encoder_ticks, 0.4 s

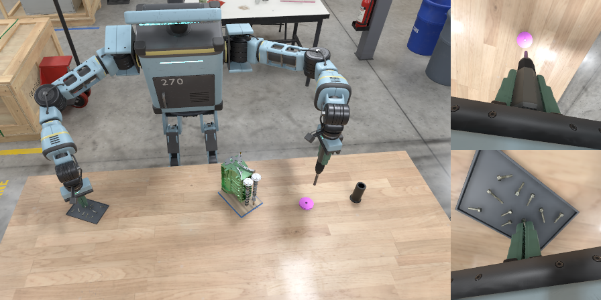R joints 82 60 -95 80 -99 62 -2, 470 -453 16, 0 0 -100, 41 -91 0, 2. L joints 119 59 -103 70 -84 90 -76, 538 501 282, 0 0 -100, -100 -7 0, 31. Torso joints 474. Base. Camera 1338 77 1191, -69 6 -72, 9 100 0
2984,2735,971,2959,921,2754,2026,2,3404,2721,878,2841,1097,3071,1180,31,474,0,0,2048

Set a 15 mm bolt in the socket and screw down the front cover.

3005,2761,986,3020,924,2776,2035,0,3433,2730,905,2906,1122,3096,1260,0,475,0,0,2048
